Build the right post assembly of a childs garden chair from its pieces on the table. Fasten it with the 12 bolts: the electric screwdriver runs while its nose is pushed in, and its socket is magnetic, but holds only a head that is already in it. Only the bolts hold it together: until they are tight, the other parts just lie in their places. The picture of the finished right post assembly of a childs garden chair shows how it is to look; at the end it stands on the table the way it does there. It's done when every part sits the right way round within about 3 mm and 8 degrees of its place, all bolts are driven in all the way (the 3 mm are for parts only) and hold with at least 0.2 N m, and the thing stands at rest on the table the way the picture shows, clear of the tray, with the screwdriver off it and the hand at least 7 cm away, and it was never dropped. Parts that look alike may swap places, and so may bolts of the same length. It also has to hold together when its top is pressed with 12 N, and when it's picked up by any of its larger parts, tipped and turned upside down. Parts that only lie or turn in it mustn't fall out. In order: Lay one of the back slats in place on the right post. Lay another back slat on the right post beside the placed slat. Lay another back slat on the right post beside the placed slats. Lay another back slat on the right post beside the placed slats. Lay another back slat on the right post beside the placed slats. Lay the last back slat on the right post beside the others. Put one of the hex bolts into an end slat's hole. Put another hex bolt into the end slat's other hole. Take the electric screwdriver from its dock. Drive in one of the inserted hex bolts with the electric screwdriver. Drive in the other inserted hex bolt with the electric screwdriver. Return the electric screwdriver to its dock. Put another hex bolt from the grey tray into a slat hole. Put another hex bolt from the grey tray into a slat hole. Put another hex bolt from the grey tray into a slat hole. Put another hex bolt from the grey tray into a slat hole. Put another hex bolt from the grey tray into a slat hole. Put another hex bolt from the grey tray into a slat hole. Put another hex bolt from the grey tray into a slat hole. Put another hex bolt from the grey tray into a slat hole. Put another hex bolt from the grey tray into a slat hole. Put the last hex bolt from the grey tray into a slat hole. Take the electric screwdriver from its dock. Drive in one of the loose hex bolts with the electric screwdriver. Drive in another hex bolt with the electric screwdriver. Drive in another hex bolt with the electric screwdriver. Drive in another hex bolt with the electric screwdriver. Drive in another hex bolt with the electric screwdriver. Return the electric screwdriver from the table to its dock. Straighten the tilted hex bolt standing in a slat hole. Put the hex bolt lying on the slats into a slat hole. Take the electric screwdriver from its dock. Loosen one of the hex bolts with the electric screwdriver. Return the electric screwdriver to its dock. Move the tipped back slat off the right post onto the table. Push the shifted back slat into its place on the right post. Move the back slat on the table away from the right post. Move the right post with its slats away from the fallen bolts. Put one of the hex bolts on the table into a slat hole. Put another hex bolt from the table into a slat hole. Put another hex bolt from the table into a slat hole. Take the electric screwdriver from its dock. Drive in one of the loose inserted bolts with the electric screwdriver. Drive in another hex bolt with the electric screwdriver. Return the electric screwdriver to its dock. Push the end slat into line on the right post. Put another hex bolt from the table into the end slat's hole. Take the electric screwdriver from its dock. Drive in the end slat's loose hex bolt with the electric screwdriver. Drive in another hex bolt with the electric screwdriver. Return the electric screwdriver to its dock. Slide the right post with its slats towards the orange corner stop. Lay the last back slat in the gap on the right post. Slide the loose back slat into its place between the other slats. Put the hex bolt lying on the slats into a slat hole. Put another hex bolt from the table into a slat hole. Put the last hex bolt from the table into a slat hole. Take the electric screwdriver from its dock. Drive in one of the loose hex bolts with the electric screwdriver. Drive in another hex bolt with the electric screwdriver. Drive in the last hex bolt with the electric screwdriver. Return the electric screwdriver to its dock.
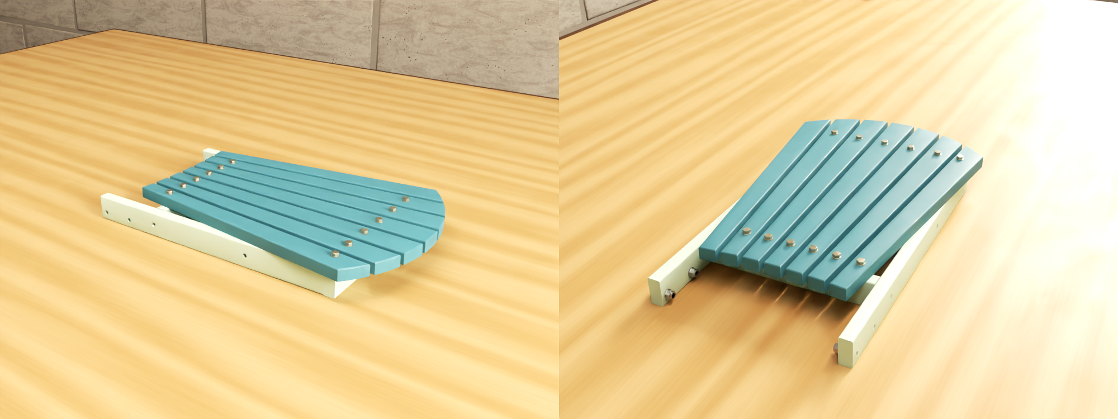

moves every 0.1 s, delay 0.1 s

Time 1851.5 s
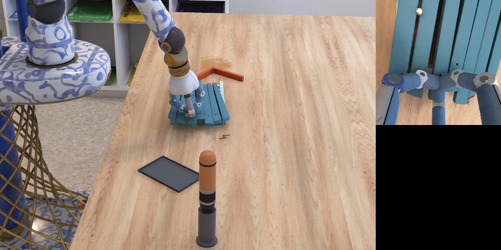C529 R503716660521597516593486465000t500495632i506504632m495504631e442590657

hold
hold
hold
hold
hold
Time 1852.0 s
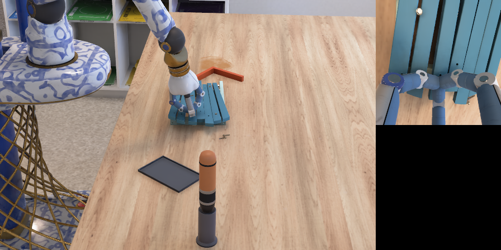C529 R503716660521597516593486465000t500495632i506504632m495504631e442590657

hold
hold
hold
hold
hold
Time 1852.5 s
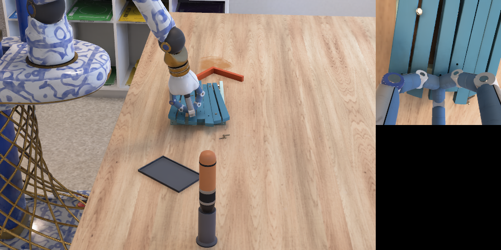C529 R503716660521597516593486465000t500495632i506504632m495504631e442590657

hold
hold
hold
hold
hold
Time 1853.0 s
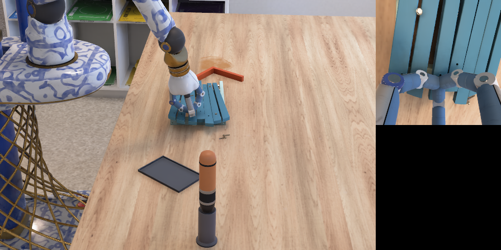C529 R503716660521597516593486465000t500495632i506504632m495504631e442590657

hold
hold
hold
hold
hold
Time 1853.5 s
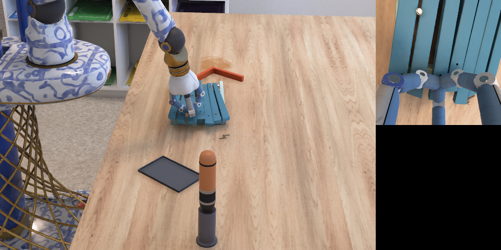C529 R503716660521597516593486465000t500495632i506504632m495504631e442590657

hold
Rt500503497i494496495m505496495
Rt500497499i500499498m499500498
Rt500491501i505503500m494503501
Rt500491502i507504501m493504502
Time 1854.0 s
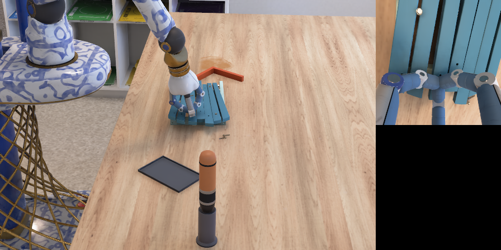C529 R503717660521597516593486465000t500493631i507504631m494503630e442590657

Rm494504502
hold
Rt500499500
hold
R500498500499501502500t500497500i503501500m497502500
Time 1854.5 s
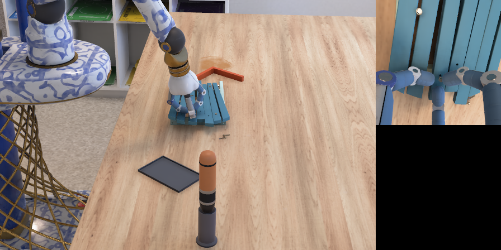C529 R503717660521597516593486465014t500485633i513508633m487507633e442590657

R499496500498503505500
R500495500497504506500i502501500m498501500
R500494500497505507500
R500495500497505507500
R501495500497505507500
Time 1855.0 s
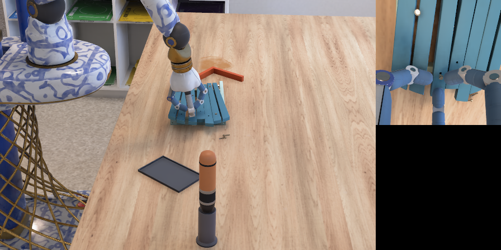C529 R502715660513599511591493459019t500482633i516509633m485509633e446588665

R501495499496505507500
R501494499496505507500
R502494500496505506500
R501495500496505506500
R501497500497504505500
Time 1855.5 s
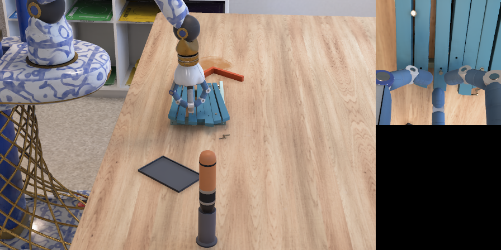C529 R503712659502600503587500451019t500482633i516509633m485509633e450588673

hold
hold
hold
R500499500
hold
hold
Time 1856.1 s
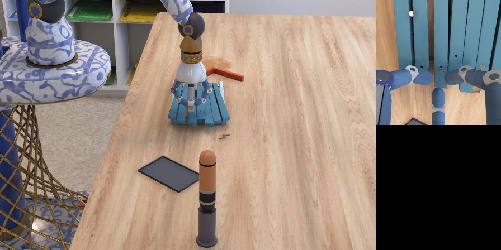C529 R503711659499600501586501449019t500482633i516509633m485509633e451588674

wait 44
R500501500t500502499i499500499m501499499
R501503501t500504498i496498498m504498498
R501504501t500506497i493496496m507496496
R501505502t500506497i492495495m508496495
R501506502t500498502i502501502m498501502
R502506501
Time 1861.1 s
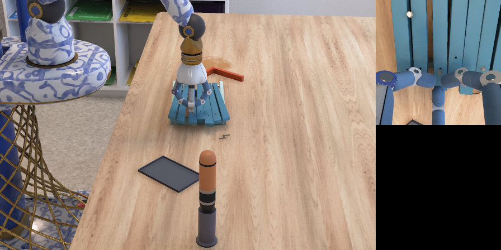C529 R503713660499600501586501449005t500489630i509505628m491505628e452589674

R502505501
R501505501
R500506501
R500505500
R500504500
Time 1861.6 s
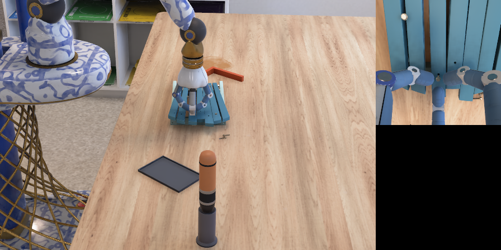C529 R504716660499600501586501449016t500484633i514508633m486508632e454591674

R500503500
R500503500
hold
R500501500
R500501500
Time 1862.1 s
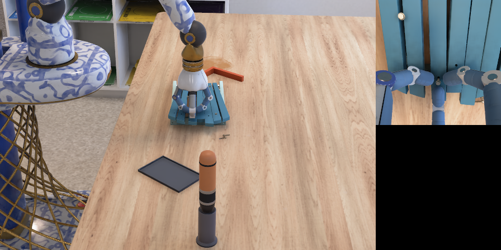C529 R504718660499600501586501449016t500484633i514508633m486508633e455592674

hold
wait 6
Rt500501500
R500500501t500506500i496498500m504498500
hold
Rt500505500i496497500m504497500
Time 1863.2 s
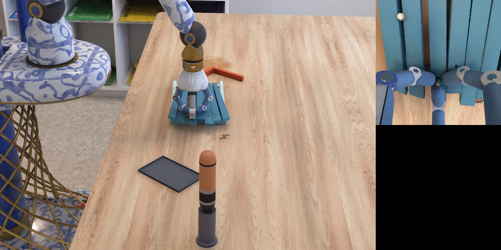C529 R504718660499600501586501449009t500489633i512507633m489507633e455592674

Rt500505500i496497500m504497500
Rt500500499i496497500m504497500
Ri495498500m500500499
Rt500502499i499500499m502499498
Rt500506497i495498495m507497495
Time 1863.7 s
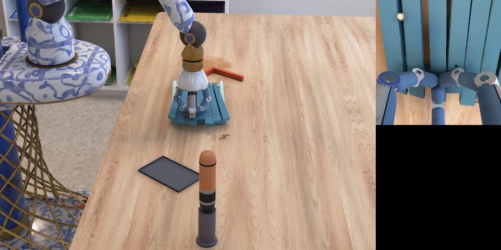C529 R504718660499600501586501449004t500490633i507504633m490505633e455592674

Rt500510495i491495492m511494492
Rt500510494i489493491m513492490
hold
Rt500506496i491495493m510495493
Rt500507495i491495493m511495493
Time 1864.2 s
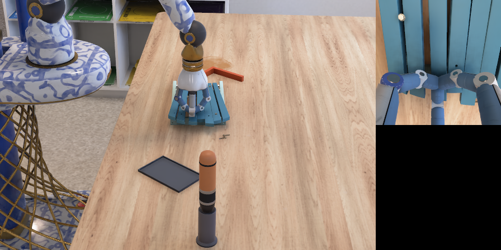C529 R504718660499600501586501449000t500494631i505503631m493503631e455592674

Ri490495492m511495492
hold
hold
hold
hold
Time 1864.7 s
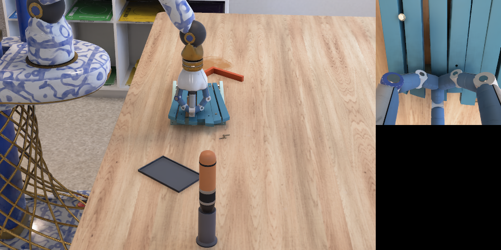C529 R504718660499600501586501449000t500494631i506503631m493503631e455592674

hold
hold
R500501500
hold
hold
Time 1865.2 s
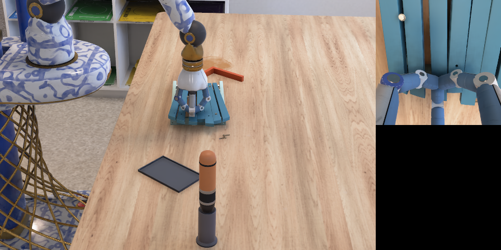C529 R504718660499600501586501449000t500494631i506503631m493503631e455592674

R500500500
hold
hold
R501499500
hold
hold
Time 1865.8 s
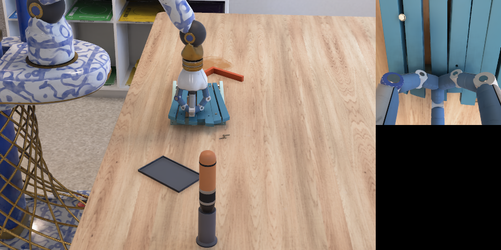C529 R504718660499600501586501449000t500494631i505503631m493503631e455592674

R500498500t500508494
hold
R500500500
Rt500507494i490494491
hold
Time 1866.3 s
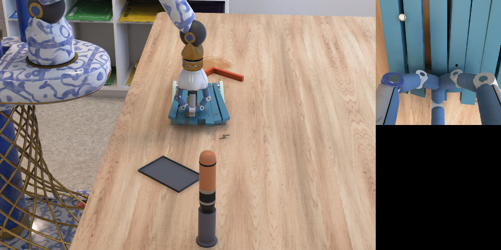C529 R504717660499600501586501449000t500495631i505503631m493503631e455592674

hold
hold
hold
hold
Ri491494492
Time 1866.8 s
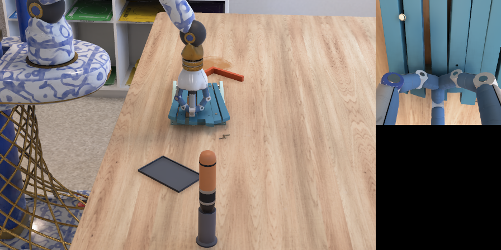C529 R504717660499600501586501449000t500495631i505503631m493503631e455592674

hold
hold
hold
hold
hold
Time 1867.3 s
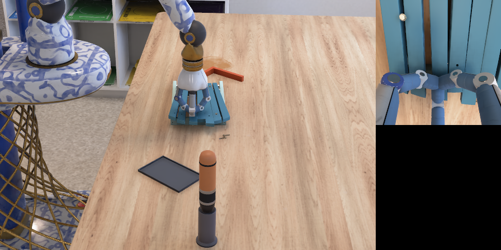C529 R504717660499600501586501449000t500495631i505503631m493503631e455592674

hold
hold
hold
hold
hold
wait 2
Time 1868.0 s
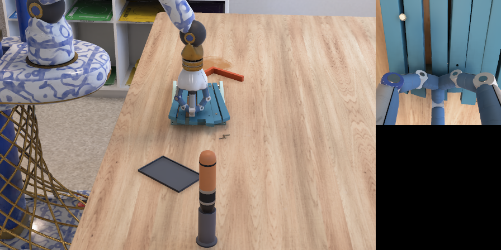C529 R504717660499600501586501449000t500495631i505503631m493503631e455592674

hold
hold
Rm511494491
hold
hold
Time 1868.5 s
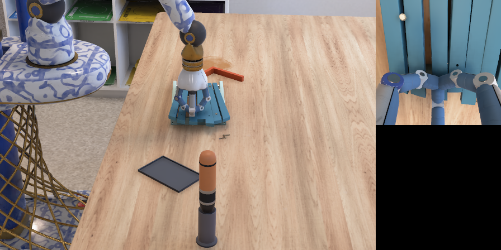C529 R504717660499600501586501449000t500495631i505503631m493503631e455592674

hold
hold
hold
hold
hold
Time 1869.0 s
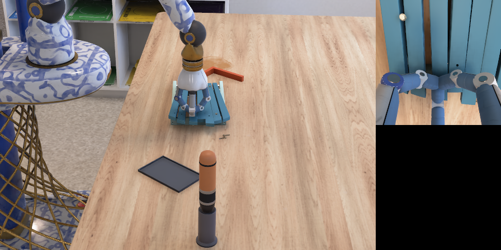C529 R504717660499600501586501449000t500495631i505503631m493503631e455592674

hold
hold
hold
hold
hold
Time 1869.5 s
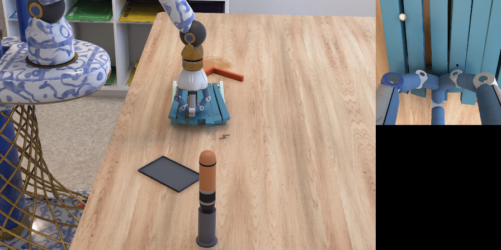C529 R504717660499600501586501449000t500495631i505503631m493503631e455592674

Rt500507495i491493492
hold
Ri492494492m510494491
Rt500506495i492494493m510495492
Rt500504497i495496495m507496495
Rt500501499i499498498m503498497
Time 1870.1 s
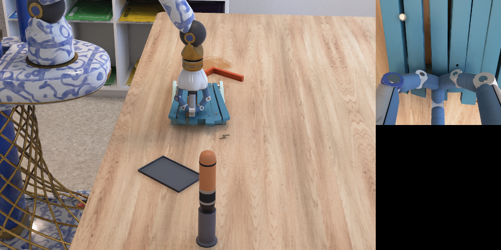C529 R504717660499600501586501449000t500495631i505503631m493503631e455592674

Rm503498498
hold
Rm503499498
hold
hold
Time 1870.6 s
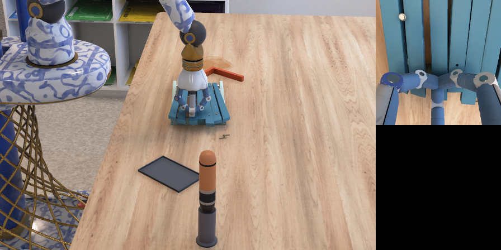C529 R504717660499600501586501449000t500494631i506503631m493503631e455592674

hold
hold
hold
hold
R500499500
hold
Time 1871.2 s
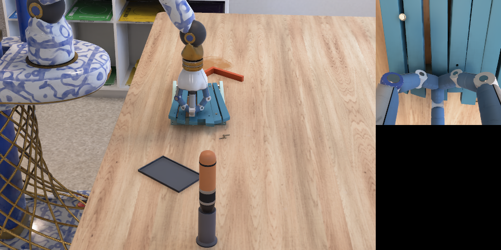C529 R504717660499600501586501449000t500494631i506503631m493503631e455592674

R500498500
hold
hold
R500498500
R500497500
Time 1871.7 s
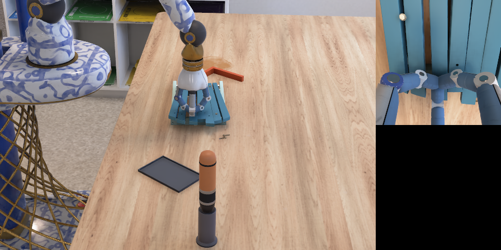C529 R504717660499600501586501449000t500494632i506503631m493503631e455592674

hold
hold
R500500500
hold
hold
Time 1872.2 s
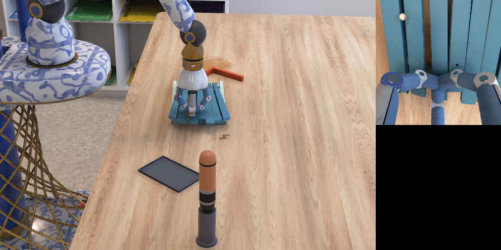C529 R504717660499600501586501449000t500494632i506503631m493503631e455592674

hold
hold
hold
hold
hold
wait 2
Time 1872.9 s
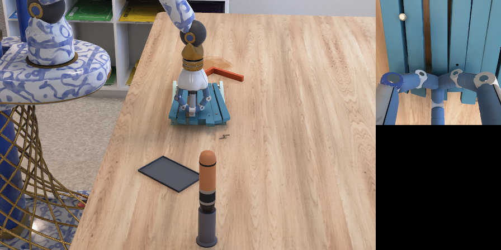C529 R504717660499600501586501449000t500494632i506503631m493503631e455592674

hold
hold
hold
hold
hold
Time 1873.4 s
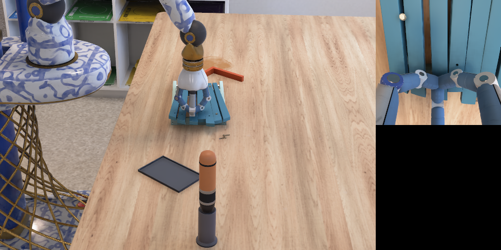C529 R504717660499600501586501449000t500494632i506503631m493503631e455592674

hold
hold
Ri497498498
hold
hold
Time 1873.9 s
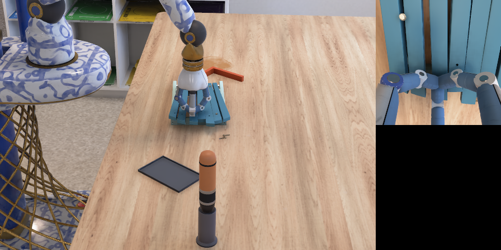C529 R504717660499600501586501449000t500494632i506503631m493503632e455592674

hold
hold
hold
hold
hold
hold
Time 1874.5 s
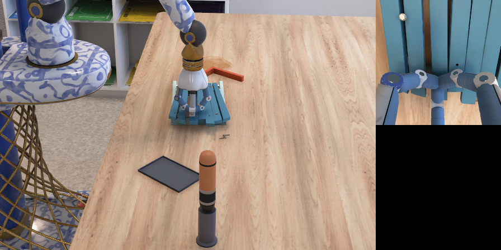C529 R504717660499600501586501449000t500494632i506503631m493503632e455592674

hold
hold
hold
hold
hold
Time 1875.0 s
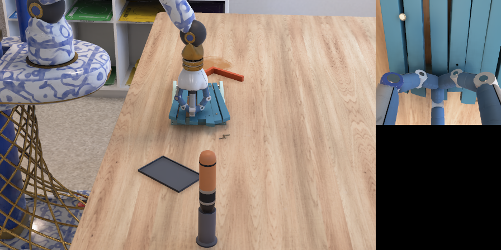C529 R504717660499600501586501449000t500494632i506503631m493503632e455592674

hold
hold
hold
hold
hold
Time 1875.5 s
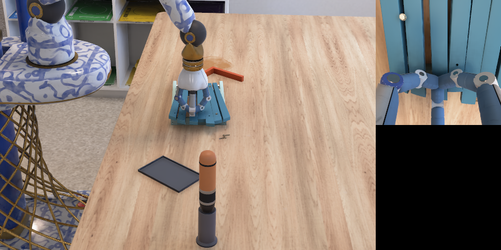C529 R504717660499600501586501449000t500494632i506503631m493503632e455591674

hold
hold
hold
hold
hold
hold
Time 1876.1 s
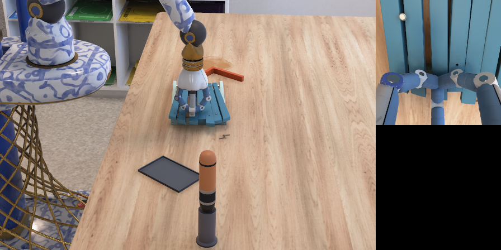C529 R504717660499600501586501449000t500494632i506503631m493503632e455591674

hold
hold
Ri497497497
hold
hold
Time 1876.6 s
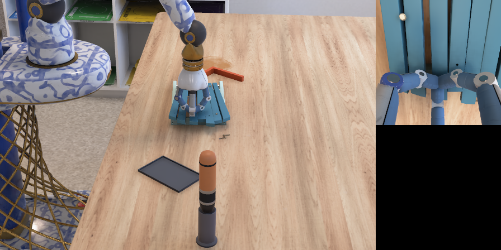C529 R504717660499600501586501449000t500494632i506503631m493503632e455591674

hold
hold
R500499500500500503500
R501499500500500509500
R502499500500500511500
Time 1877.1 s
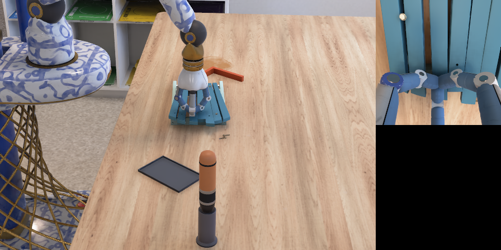C529 R504717660498600501586502449000t500494632i506503631m493503632e455592674

R502499500500500510500
R501499500500499503500
R499498500500499495500
R498498500499500488500
R497499501499500485500
